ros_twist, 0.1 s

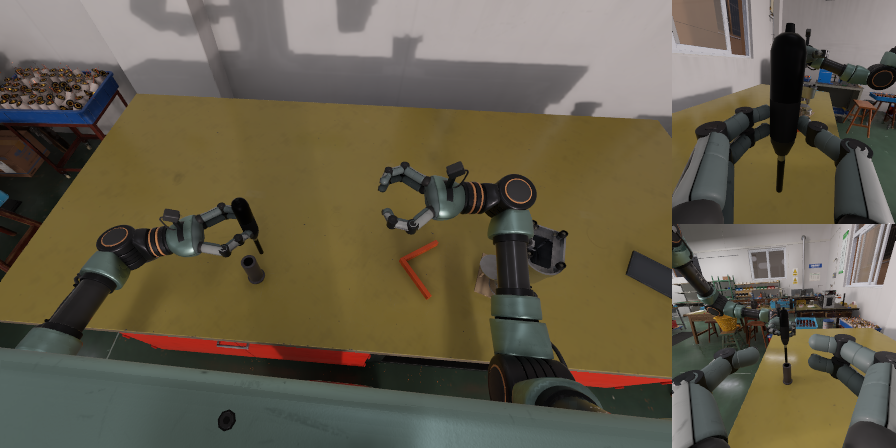R 465 -41 362, -10 99 0, 99 10 0, 48, tips 0 -33 129, 12 32 130, -12 32 131. L 434 229 273, 32 -95 0, -95 -32 1, 26, tips 0 22 145, 12 -21 146, -12 -22 146. Base. Camera 122 8 799, 54 5 -84, 10 -100 0

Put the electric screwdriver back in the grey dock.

right_twist: {linear: {x: 0.000, y: 0.000, z: 0.000}, angular: {x: 0.00, y: 0.00, z: 0.00}}
right_gripper: {position: 0.049}
right_thumb: {thumb_x: 0.000, thumb_y: 0.000, thumb_z: 0.000}
right_index: {index_x: 0.000, index_y: 0.000, index_z: 0.000}
right_middle: {middle_x: 0.000, middle_y: 0.000, middle_z: 0.000}
left_twist: {linear: {x: -0.009, y: 0.140, z: -0.040}, angular: {x: 0.00, y: 0.01, z: 0.28}}
left_gripper: {position: 0.012}
left_thumb: {thumb_x: 0.000, thumb_y: 0.000, thumb_z: 0.000}
left_index: {index_x: 0.000, index_y: 0.000, index_z: 0.000}
left_middle: {middle_x: 0.000, middle_y: 0.000, middle_z: 0.000}
cmd_vel: {linear: {x: 0.000, y: 0.000}, angular: {z: 0.00}}
